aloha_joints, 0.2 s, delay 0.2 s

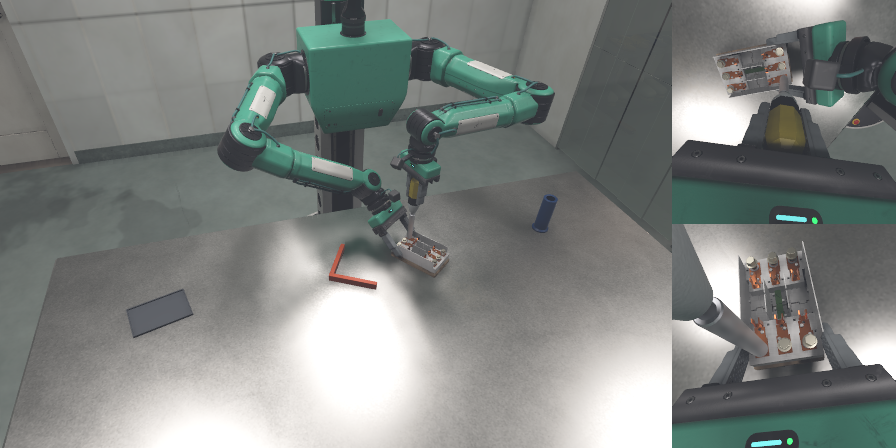R joints 90 23 -122 115 -161 49 -87, 560 20 27, 59 43 -68, 59 -81 0, 79. L joints 90 24 -85 102 91 -94 4, 541 38 182, 0 -1 -100, -96 -28 0, 33. Torso joints 559. Base. Camera 1457 -415 943, -74 19 -65, 25 97 -1
[1.574, 0.427, -1.490, 1.788, 1.590, -1.639, 0.074, 0.30, 1.578, 0.409, -2.124, 2.005, -2.801, 0.851, -1.519, 0.71, 0.559, 0.000, 0.000, 0.000]

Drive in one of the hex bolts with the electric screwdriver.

[1.568, 0.428, -1.493, 1.789, 1.585, -1.634, 0.072, 0.00, 1.572, 0.403, -2.130, 1.993, -2.792, 0.845, -1.521, 0.63, 0.558, 0.000, 0.000, 0.000]
